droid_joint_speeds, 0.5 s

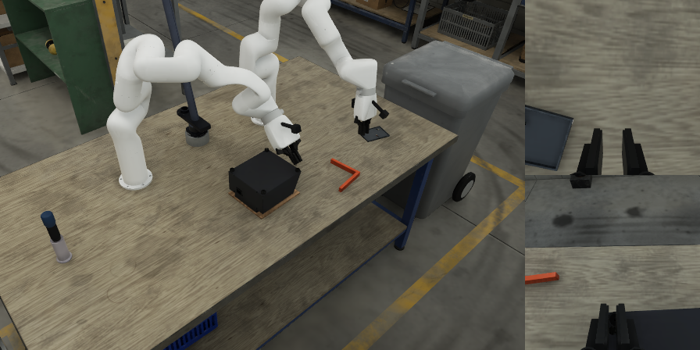R joints 36 18 17 117 -81 39 115, 497 87 164, 75 3 -66, 1 -100 -4, 6. L joints 3 6 -29 138 27 31 -46, 479 506 92, 21 -10 -97, 2 -99 11, 18. Camera 1377 -847 1172, -57 50 -65, 66 75 1

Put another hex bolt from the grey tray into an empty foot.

[0.00, 0.00, 0.00, 0.00, 0.00, 0.00, 0.00, 1.00, -0.43, 0.35, 0.14, -0.21, 1.15, -0.14, -1.48, 0.80]
